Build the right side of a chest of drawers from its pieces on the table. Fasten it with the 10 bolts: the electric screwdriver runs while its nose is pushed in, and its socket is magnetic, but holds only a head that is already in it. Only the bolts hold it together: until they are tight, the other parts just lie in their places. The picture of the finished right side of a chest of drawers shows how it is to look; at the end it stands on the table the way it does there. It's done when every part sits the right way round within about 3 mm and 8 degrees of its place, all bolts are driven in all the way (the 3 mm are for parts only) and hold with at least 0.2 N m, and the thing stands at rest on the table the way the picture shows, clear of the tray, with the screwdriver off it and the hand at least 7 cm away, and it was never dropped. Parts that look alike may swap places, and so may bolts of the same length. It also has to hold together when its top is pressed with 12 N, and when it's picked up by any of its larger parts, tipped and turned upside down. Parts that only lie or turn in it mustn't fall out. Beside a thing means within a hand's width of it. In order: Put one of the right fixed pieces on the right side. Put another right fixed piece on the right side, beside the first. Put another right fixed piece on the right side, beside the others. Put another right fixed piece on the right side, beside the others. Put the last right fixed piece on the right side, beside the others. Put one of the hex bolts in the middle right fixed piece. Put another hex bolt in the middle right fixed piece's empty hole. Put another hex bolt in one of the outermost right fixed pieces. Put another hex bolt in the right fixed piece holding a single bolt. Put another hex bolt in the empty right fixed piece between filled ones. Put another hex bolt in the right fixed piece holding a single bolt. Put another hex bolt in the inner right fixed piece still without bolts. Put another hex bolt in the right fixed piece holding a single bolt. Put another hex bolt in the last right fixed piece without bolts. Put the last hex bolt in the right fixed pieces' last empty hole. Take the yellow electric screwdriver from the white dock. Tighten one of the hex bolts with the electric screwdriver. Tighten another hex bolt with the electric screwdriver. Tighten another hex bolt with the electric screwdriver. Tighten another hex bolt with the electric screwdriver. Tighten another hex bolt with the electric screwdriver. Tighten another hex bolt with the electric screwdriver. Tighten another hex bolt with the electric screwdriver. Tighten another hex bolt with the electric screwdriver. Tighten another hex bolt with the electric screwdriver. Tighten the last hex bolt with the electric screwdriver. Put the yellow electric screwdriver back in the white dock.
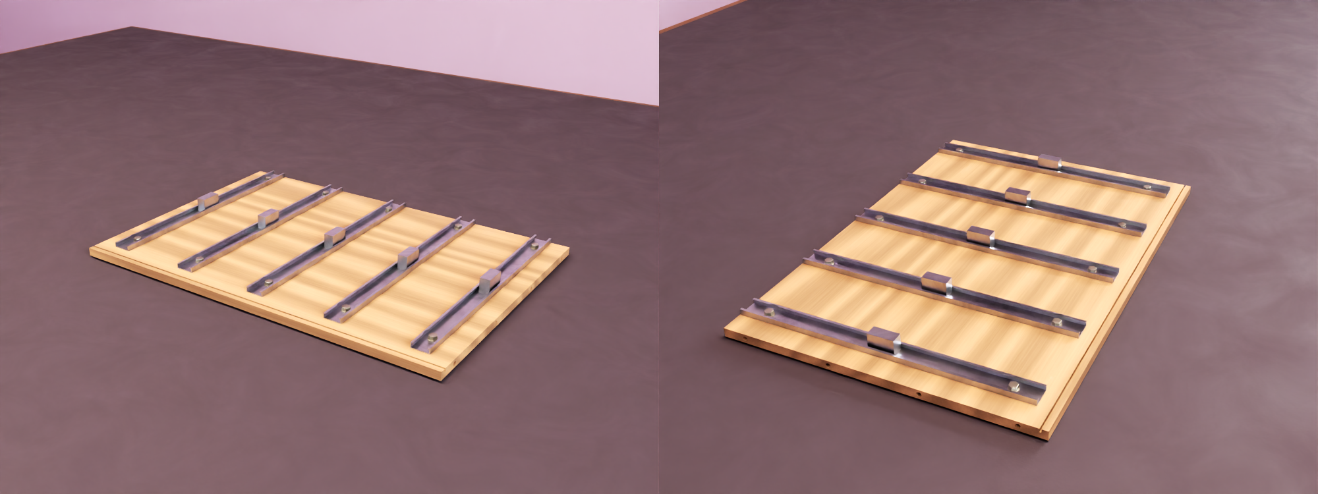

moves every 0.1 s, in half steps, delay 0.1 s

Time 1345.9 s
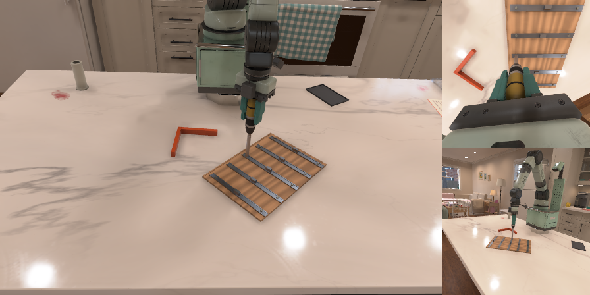C539 R525628438500600499583500444031e523499480

hold
hold
R498506500
hold
R500506500
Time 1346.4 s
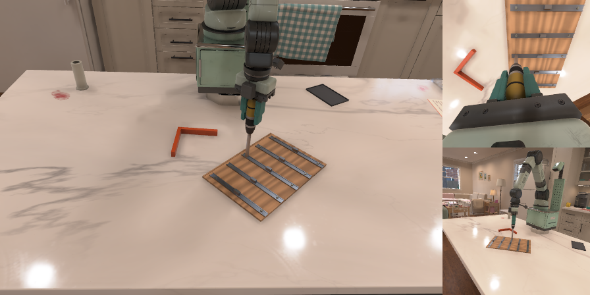C539 R525628438500600499583500444031e523499480

R500506500
hold
hold
R500506500
hold
